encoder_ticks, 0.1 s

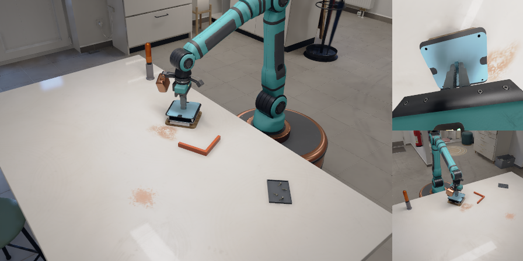R joints -21 3 111 0 67 51, 615 215 830, -1 0 -100, 49 87 0, 7. Base. Camera 948 1628 1691, -22 -79 -57, -96 27 0
1807,2077,3309,2049,2808,2623,7,0,0,2048

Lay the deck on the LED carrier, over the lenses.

1808,2079,3311,2049,2804,2622,0,0,0,2048
